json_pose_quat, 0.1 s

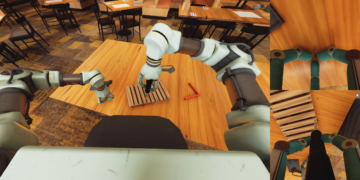R 402 -60 217, -1 3 -100, -87 50 3, 22, tips 0 -17 145, 23 9 146, -13 9 146. L 440 227 -1, 0 0 -100, -1 -100 0, 13, tips 0 15 132, 13 -8 132, -13 -7 132. Base. Camera 99 2 598, 59 1 -81, 2 -100 0
{"right": {"position": [0.402, -0.060, 0.217], "rotation": [0.003, -0.501, 0.865, 0.017], "gripper": 0.022, "thumb": [0.000, -0.017, 0.145], "index": [0.023, 0.009, 0.146], "middle": [-0.013, 0.009, 0.146]}, "left": {"position": [0.440, 0.227, -0.001], "rotation": [0.001, -1.000, 0.007, -0.002], "gripper": 0.013, "thumb": [0.000, 0.015, 0.132], "index": [0.013, -0.008, 0.132], "middle": [-0.013, -0.007, 0.132]}, "base": [0.000, 0.000, 0.000]}

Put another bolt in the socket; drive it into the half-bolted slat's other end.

{"right": {"position": [0.403, -0.060, 0.218], "gripper": 0.007, "thumb": [0.002, 0.000, 0.136], "index": [-0.007, -0.004, 0.128], "middle": [0.010, -0.002, 0.131]}, "left": {"position": [0.439, 0.228, -0.005], "rotation": [0.002, -1.000, 0.007, -0.001], "gripper": 0.005, "thumb": [0.000, 0.011, 0.133], "index": [0.009, -0.006, 0.133], "middle": [-0.009, -0.005, 0.133]}}
